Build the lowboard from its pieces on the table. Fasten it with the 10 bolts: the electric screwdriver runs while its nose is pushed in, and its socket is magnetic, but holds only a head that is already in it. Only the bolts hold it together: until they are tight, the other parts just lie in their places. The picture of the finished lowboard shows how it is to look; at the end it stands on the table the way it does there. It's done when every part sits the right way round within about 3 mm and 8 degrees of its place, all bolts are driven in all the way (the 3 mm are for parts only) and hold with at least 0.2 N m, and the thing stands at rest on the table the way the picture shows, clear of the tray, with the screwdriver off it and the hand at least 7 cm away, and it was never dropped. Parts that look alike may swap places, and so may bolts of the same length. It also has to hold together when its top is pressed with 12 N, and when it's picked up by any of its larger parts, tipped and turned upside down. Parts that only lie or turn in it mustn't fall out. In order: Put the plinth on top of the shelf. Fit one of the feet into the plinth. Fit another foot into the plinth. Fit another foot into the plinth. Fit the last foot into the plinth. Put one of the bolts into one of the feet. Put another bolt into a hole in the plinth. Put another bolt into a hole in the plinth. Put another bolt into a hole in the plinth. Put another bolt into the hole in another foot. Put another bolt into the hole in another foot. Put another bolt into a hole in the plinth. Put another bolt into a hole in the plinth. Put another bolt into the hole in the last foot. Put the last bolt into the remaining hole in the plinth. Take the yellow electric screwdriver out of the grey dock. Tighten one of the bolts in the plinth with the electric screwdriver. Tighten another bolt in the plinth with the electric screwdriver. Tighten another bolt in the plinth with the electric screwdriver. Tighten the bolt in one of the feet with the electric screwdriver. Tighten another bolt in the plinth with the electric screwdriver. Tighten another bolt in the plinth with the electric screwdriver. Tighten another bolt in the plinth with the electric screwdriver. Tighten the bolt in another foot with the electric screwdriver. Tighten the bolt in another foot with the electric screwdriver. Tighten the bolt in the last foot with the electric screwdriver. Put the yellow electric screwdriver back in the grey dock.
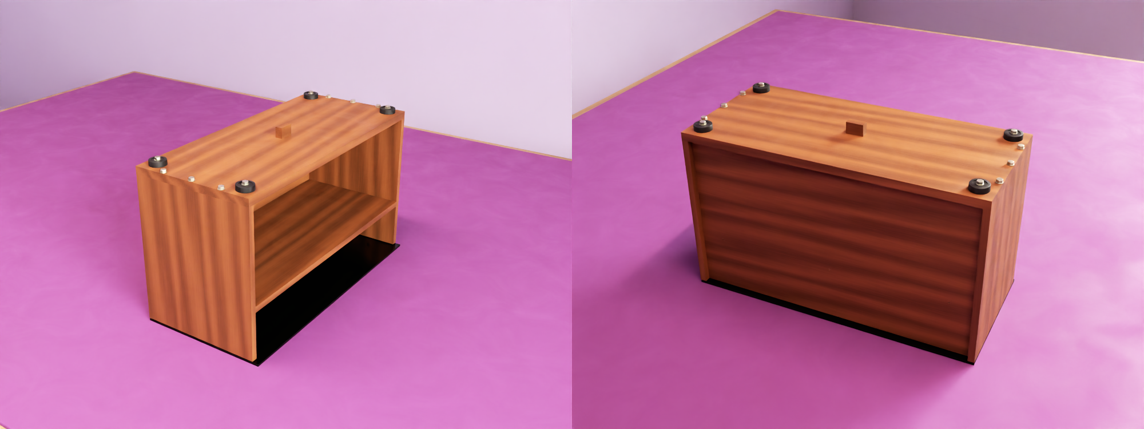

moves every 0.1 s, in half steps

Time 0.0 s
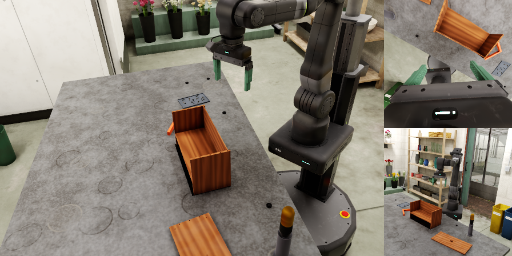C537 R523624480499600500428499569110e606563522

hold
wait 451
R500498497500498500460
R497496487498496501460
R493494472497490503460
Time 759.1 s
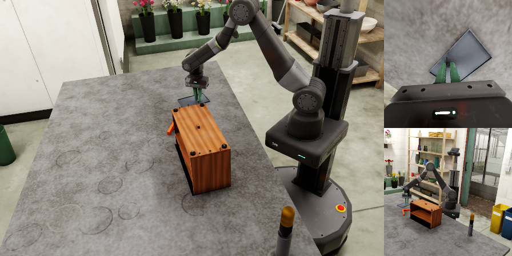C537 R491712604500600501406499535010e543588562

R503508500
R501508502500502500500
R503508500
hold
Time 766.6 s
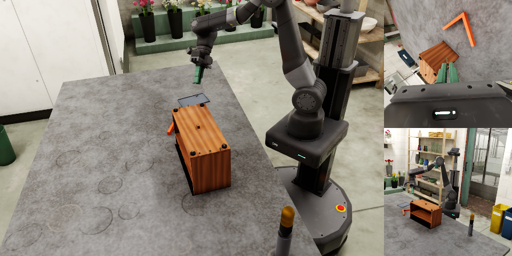C537 R492665562476571434554566552006e569572554

R510470436459528469500
R511474440459526466500
R511476440461522465500
R509478438461520462500
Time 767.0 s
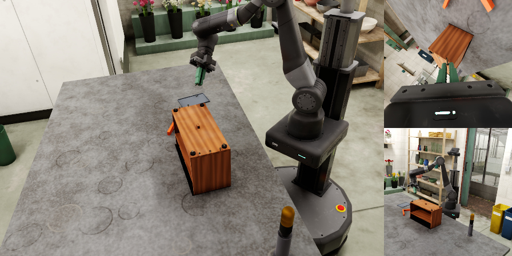C537 R494660549478556420578560520006e570571553

R508482437460516460500
R508484437462514459500
R508488440463510458500
R507492442463508455500
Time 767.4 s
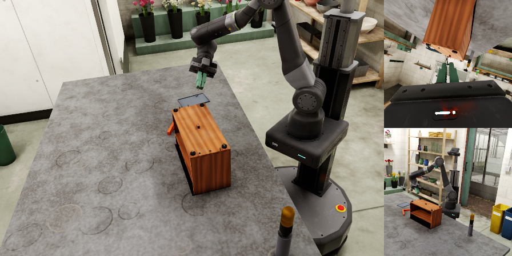C537 R495657538483540410592539500006e566572553

R507498445463506455500
R507502448465504454500
R508508452470502457500
R508514460474502462500
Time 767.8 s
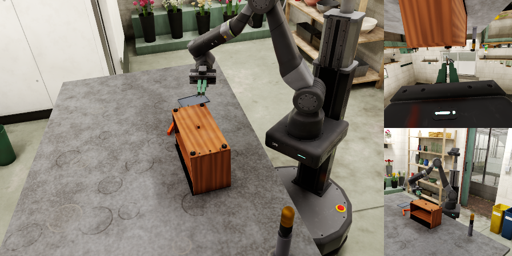C537 R497658526491519402600501491006e559576554

R507520477483502475500
R504524492492500491500
R503518500
hold
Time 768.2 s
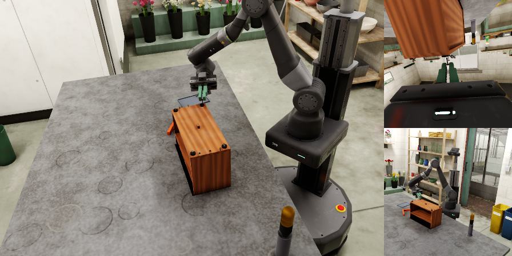C537 R497662524492514401599493491006e554579555

R502500499
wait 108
R500500497
R497500497
R496502495
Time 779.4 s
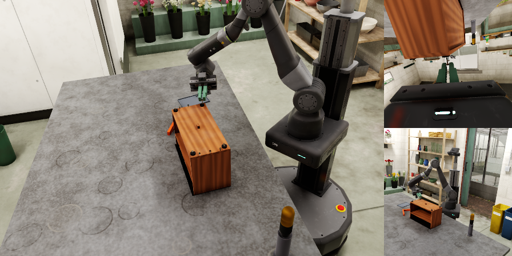C537 R497662524492514401599493491006e553579555

R497504497
hold
R502502499
R502502499
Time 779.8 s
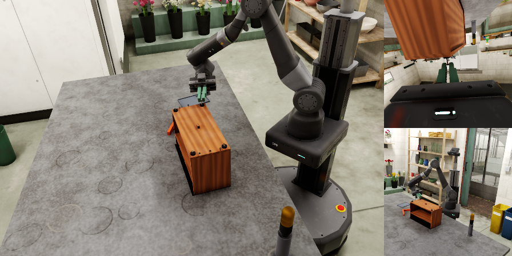C537 R496663523492514401599493491006e553580555

hold
hold
hold
hold
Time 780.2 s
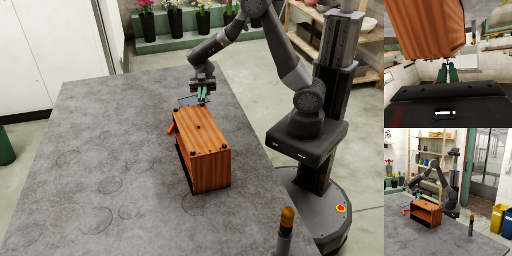C537 R497663523492513401599493491006e552580555

hold
hold
hold
hold
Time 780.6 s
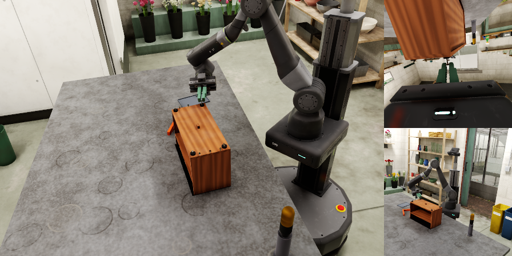C537 R497663523492513401599493491006e552580555

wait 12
R502500499
hold
R503498497
R503498495
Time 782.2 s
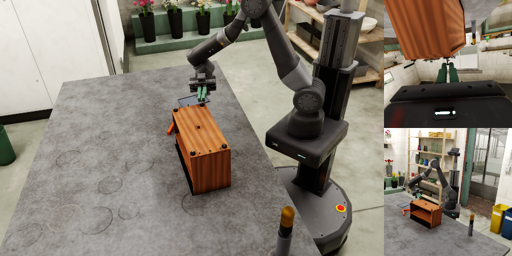C537 R497663523492514401599493491006e553580555

hold
R502500496
hold
R502502499
R501502502
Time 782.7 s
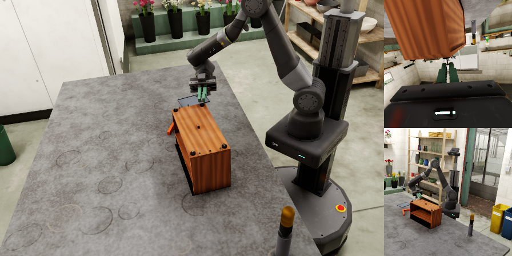C537 R497663522492514401599493491006e553580555

hold
hold
R500502500
hold
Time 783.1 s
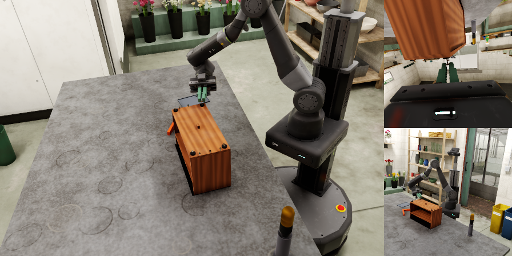C537 R497663523492513401599493491006e553580555

hold
hold
hold
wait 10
R502500499
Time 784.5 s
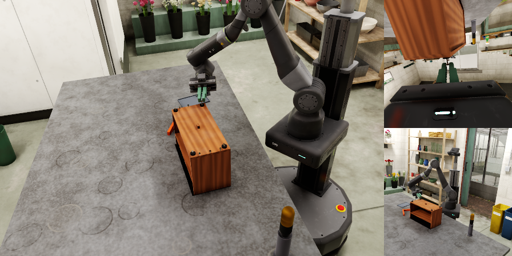C537 R497663523492513401599493491006e552580555

R502496499
R502492499
R502490499
R502492499
